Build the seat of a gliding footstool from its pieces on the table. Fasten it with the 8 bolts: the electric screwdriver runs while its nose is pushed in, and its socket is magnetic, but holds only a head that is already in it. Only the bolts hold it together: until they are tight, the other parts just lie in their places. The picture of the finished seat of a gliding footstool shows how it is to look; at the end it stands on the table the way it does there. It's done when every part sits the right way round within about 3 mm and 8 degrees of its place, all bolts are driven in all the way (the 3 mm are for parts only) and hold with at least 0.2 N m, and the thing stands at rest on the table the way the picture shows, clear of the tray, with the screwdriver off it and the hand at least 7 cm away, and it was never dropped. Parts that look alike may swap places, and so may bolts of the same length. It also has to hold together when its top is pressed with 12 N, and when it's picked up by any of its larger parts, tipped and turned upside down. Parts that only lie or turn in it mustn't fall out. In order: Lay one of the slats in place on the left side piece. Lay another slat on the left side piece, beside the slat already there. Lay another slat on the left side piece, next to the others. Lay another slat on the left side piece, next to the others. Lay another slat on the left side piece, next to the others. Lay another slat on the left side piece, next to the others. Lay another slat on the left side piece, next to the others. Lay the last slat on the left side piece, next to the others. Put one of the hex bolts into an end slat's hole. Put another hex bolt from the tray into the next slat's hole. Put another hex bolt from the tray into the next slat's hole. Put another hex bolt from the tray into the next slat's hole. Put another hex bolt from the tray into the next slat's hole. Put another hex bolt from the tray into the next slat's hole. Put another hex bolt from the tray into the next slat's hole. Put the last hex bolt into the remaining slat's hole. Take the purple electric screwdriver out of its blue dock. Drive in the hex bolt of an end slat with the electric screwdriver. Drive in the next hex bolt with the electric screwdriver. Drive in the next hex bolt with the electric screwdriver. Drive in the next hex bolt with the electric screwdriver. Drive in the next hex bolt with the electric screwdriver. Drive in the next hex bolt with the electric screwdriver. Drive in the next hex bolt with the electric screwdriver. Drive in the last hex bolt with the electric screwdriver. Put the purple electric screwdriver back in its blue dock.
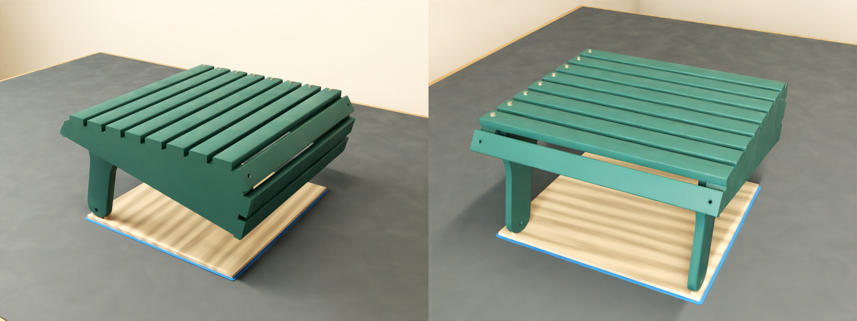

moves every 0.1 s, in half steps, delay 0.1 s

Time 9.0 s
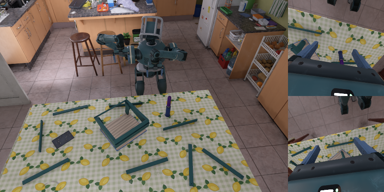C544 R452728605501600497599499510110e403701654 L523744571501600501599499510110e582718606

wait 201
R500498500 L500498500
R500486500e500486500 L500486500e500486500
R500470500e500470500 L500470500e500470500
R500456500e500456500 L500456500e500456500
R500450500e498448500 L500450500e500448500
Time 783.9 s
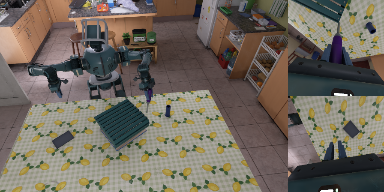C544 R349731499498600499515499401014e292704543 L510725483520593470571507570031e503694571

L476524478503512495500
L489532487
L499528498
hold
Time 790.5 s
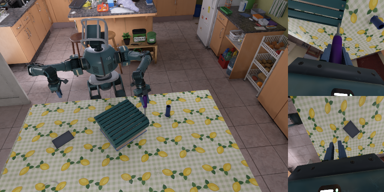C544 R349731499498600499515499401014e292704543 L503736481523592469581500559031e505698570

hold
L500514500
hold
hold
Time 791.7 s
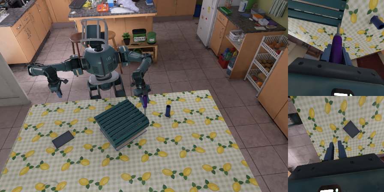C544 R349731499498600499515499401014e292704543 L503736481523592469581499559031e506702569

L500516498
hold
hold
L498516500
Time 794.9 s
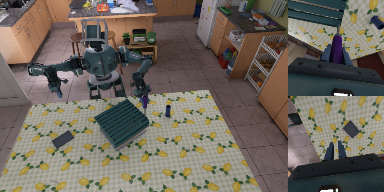C544 R349731499498600499515499401014e292704543 L503737481523592469581499559031e506706568

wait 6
L500512500
L498500500
L497486503
L491482510
L485474519
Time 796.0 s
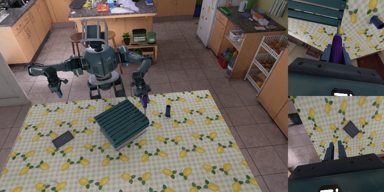C544 R349731499498600499515499401014e292704543 L503736481523592470581499559031e506705568

L480480524
L483494521
L491502512
hold
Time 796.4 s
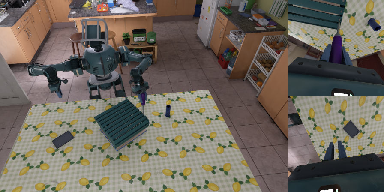C544 R349731499498600499515499401014e292704543 L500733485522593471581499559031e507703570

hold
hold
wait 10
L498498501
L495498505
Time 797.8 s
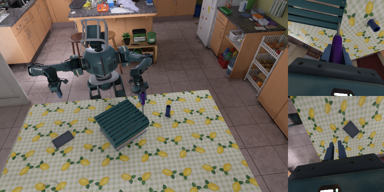C544 R349731499498600499515499401014e292704543 L499733486522593471581499559031e508703570

L494498509
L494498509
L494500507
L495504505
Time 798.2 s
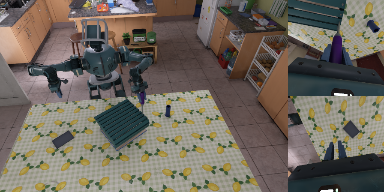C544 R349731499498600499515499401014e292704543 L498733487522593470581499559031e509703571

L497506503
L500506500
L500498500
hold
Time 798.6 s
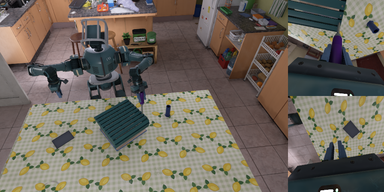C544 R349731499498600499515499401014e292704543 L498734488522593470581499559031e509704571

hold
hold
hold
hold
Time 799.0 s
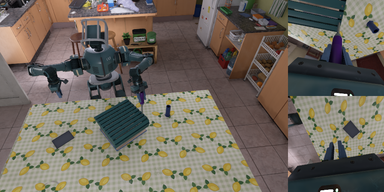C544 R349731499498600499515499401014e292704543 L498734487522593471581499559031e509704571

hold
hold
hold
L501502496
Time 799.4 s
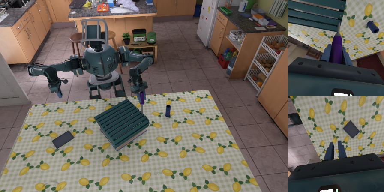C544 R349731499498600499515499401014e292704543 L498734487522593471581499559031e509704571

L499508494500500498500
L501512496
hold
L506510499
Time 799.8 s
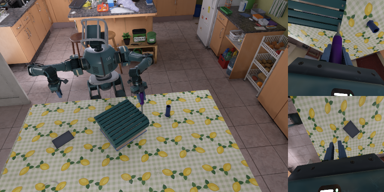C544 R349731499498600499515499401014e292704543 L497734487523593471581498559031e508704571

L504510501
L503510503
hold
L501508502500500500500
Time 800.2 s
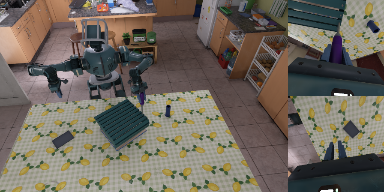C544 R349731499498600499515499401014e292704543 L498735487523593470581499559031e509704571

L499510504
hold
L498510501
hold
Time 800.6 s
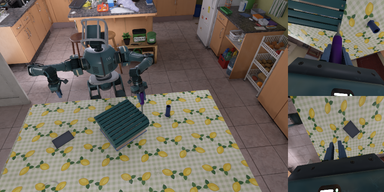C544 R349731499498600499515499401014e292704543 L498735488523592469581499559031e510704572

L496510499
hold
L497512497
hold
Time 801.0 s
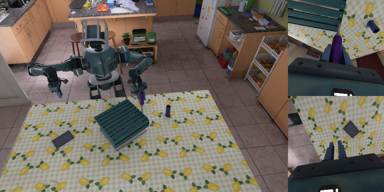C544 R349731499498600499515499401014e292704543 L497735487524592470581498559031e510704572

L499510498
L499510496
L499510496
L501510496
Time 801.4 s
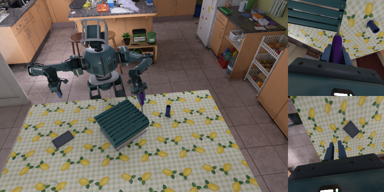C544 R349731499498600499515499401014e292704543 L497735487524592470581498559031e509704571

hold
L502510499
L500510500
L500510502
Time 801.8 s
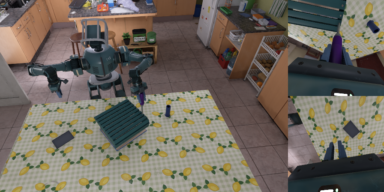C544 R349731499498600499515499401014e292704543 L498736487523593471581498559031e509704571

hold
hold
L500510498
hold
